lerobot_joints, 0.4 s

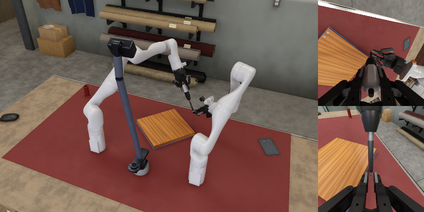R joints -24 41 -13 119 -75 47 152, 511 -190 891, 26 76 -59, 94 -33 -1, 12. L joints 34 44 17 55 -42 83 -20, 548 -86 1035, -17 -47 -87, 11 -88 46, 29. Camera -997 -499 2074, 74 29 -60, 37 -93 1
{"right_j1.pos": -23.9, "right_j2.pos": 41.2, "right_j3.pos": -13.0, "right_j4.pos": 118.9, "right_j5.pos": -75.4, "right_j6.pos": 46.8, "right_j7.pos": 151.7, "right_grip.pos": 14, "left_j1.pos": 33.6, "left_j2.pos": 44.1, "left_j3.pos": 16.5, "left_j4.pos": 55.1, "left_j5.pos": -41.6, "left_j6.pos": 82.8, "left_j7.pos": -19.5, "left_grip.pos": 33}

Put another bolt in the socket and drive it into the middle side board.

{"right_j1.pos": -26.1, "right_j2.pos": 38.8, "right_j3.pos": -10.6, "right_j4.pos": 119.1, "right_j5.pos": -71.4, "right_j6.pos": 48.4, "right_j7.pos": 148.0, "right_grip.pos": 14, "left_j1.pos": 34.2, "left_j2.pos": 43.5, "left_j3.pos": 19.5, "left_j4.pos": 56.6, "left_j5.pos": -42.4, "left_j6.pos": 83.6, "left_j7.pos": -17.7, "left_grip.pos": 17}
